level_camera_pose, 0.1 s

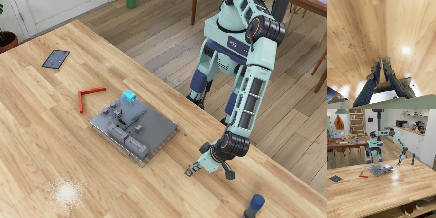R 121 971 552, -32 91 25, -62 0 -79, 12. Base. Camera 1765, 0 75 66, 100 0 0
R530743388468591525438500421012 B500500500

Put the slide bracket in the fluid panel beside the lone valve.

R529745389468591525438500421012
